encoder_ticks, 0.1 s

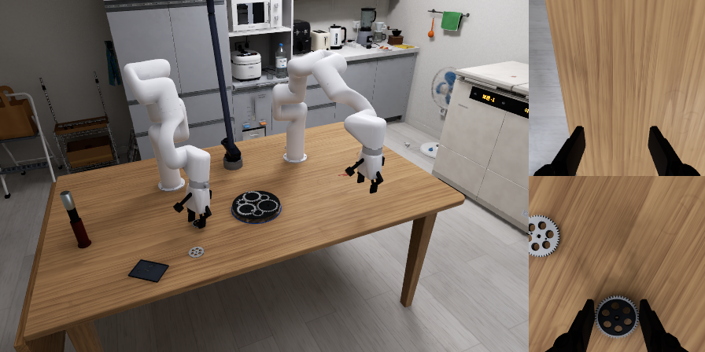R joints 1 3 9 151 -31 25 101, 427 -282 40, 10 -20 -98, -89 -46 0, 56. L joints 22 21 -32 112 14 51 -107, 583 400 120, 0 0 -100, -100 0 0, 77. Camera 1560 -420 902, -80 30 -52, 37 93 -3
2058,2080,2151,3771,1692,2332,3193,56,2293,2287,1688,3324,2209,2626,826,77

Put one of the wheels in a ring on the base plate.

2058,2078,2152,3770,1696,2335,3189,52,2293,2287,1688,3324,2209,2626,826,77
